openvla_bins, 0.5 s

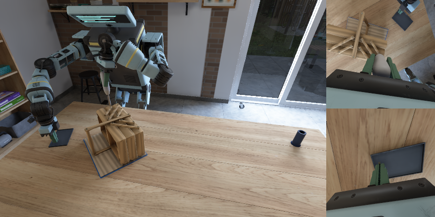R -599 175 978, 0 84 54, -16 -54 83, 2. L -302 -132 904, -20 89 40, -61 -43 67, 33. Base. Camera 1468, 0 -84 -54

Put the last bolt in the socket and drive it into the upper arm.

128 128 128 128 128 128 10 128 131 130 128 128 128 0 128 128 128
